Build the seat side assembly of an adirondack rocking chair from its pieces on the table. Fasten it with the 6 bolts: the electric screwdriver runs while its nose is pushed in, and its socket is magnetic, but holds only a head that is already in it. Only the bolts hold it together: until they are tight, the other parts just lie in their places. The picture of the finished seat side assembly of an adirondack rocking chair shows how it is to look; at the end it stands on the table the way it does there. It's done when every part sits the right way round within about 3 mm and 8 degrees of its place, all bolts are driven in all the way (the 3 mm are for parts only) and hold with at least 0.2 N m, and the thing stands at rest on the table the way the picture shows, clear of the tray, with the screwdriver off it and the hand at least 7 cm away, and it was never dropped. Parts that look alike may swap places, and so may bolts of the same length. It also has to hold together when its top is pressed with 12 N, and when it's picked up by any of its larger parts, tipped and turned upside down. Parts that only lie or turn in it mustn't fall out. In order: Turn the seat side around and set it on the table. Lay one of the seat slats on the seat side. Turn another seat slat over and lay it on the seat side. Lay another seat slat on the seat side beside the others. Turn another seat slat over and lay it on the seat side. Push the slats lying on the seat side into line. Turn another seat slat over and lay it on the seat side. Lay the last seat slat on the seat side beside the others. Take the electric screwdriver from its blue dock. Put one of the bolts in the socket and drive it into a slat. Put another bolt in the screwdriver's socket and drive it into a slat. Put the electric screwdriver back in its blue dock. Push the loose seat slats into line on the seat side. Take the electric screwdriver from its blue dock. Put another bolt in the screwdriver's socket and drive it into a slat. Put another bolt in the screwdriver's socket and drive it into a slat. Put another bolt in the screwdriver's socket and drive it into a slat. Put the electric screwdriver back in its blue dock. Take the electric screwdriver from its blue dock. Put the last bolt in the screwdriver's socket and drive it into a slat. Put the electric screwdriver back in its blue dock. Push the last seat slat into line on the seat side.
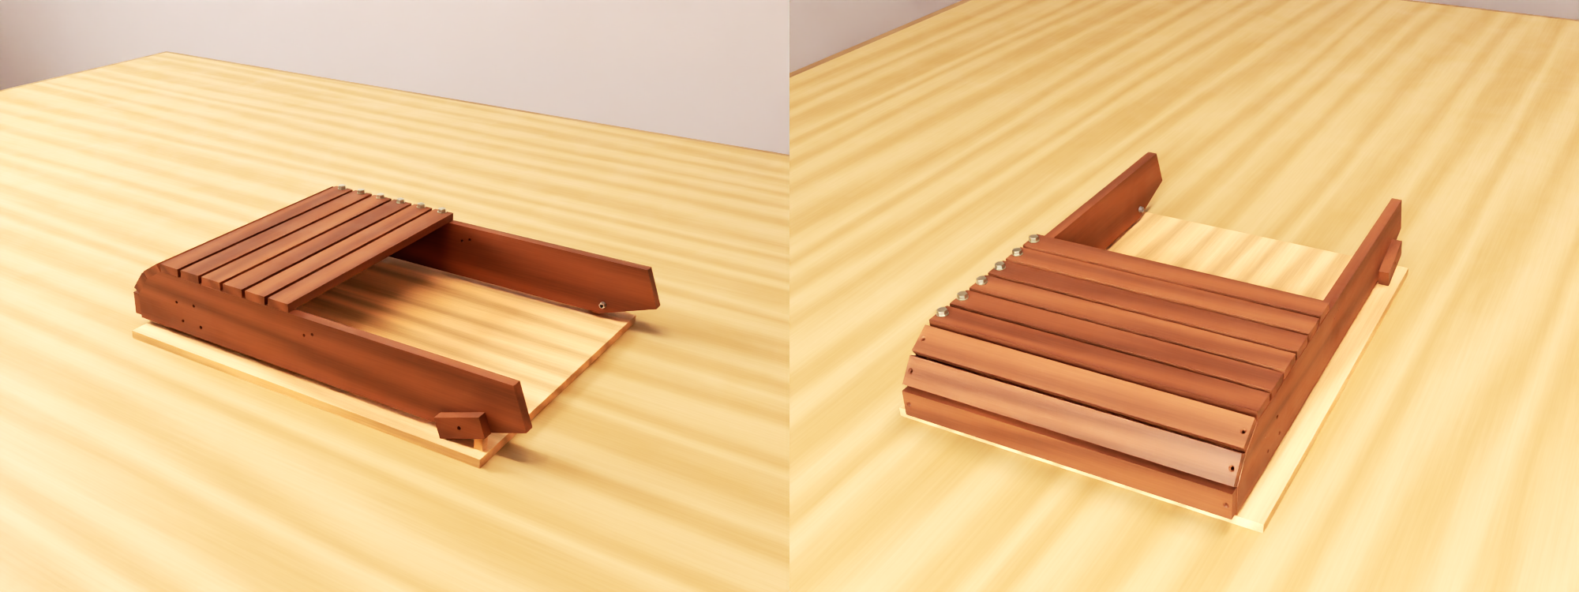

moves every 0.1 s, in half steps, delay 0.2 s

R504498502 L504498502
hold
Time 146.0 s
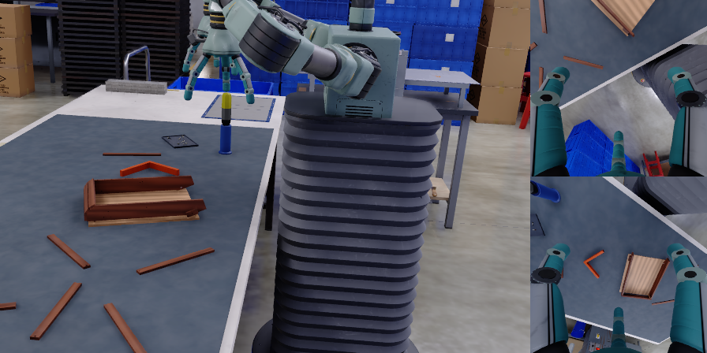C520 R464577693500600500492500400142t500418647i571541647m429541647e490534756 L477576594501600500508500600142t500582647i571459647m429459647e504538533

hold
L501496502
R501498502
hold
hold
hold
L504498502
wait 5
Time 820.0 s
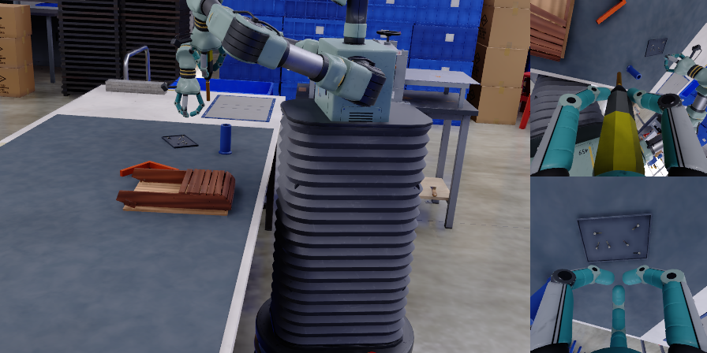C520 R433642802500600500517500599015t500485632i513507633m487508633e500570821 L460578694501587549418473550027t500522646i519490646m482490646e491545605

R489514496501610502500
R489516496500618500500
R489518496500622500500
R489518496500622500500
R489518496501622502500
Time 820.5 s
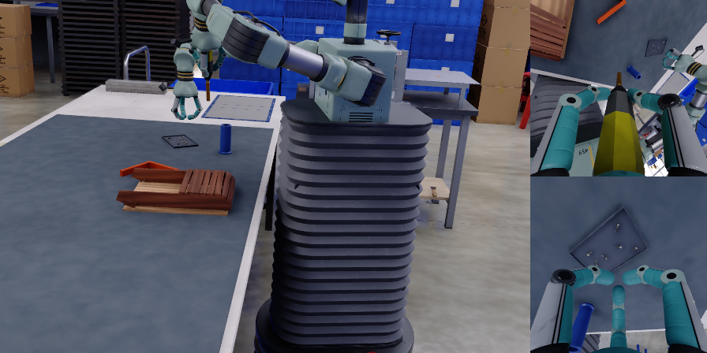C520 R430646802500600500575500567015t500485632i513507633m487508633e498573819 L460578694501587549418473550027t500522646i519490646m482490646e491545605

R486516496501622502500
R486516496501622502500
R483518495500622500500
R486518496500616500500
R487516497500606500500
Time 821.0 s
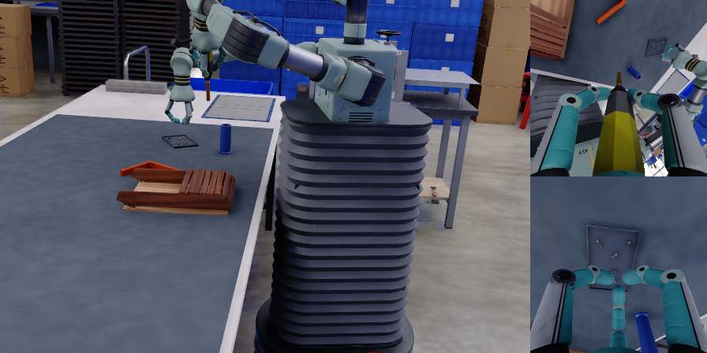C520 R427650802500600500599500490015t500485632i513507633m487508633e495577817 L460578694501587549418473550027t500522646i519490646m482490646e491545605

R492512496501586502500
R496506498501564502500 Lt500472483
R499502498501542502500
hold
R502498499
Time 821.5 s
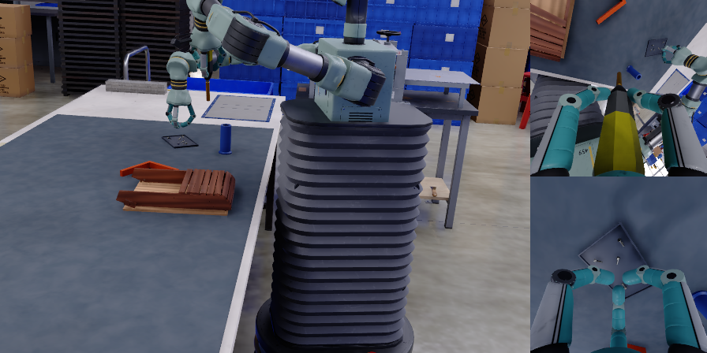C520 R425653802500600500574500433015t500485632i513507633m487508633e493580815 L460578694501587549418473550027t500522646i519490646m482490646e491545605

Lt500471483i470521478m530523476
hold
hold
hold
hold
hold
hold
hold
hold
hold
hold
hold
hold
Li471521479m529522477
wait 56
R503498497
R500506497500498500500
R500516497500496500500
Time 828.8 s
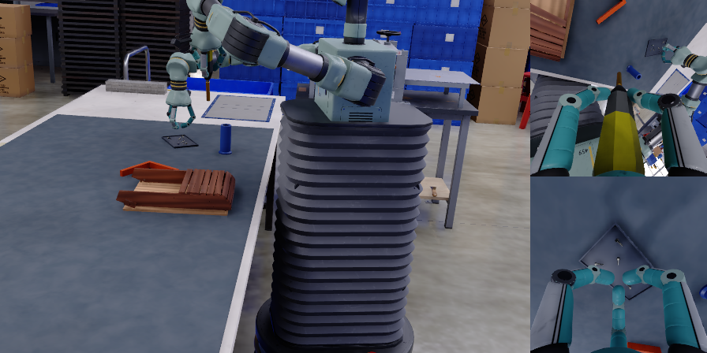C520 R424653802500600501570501429015t500485632i513507633m487508633e493581815 L460578694501587549418473550027t500522646i519490646m482490646e491545605

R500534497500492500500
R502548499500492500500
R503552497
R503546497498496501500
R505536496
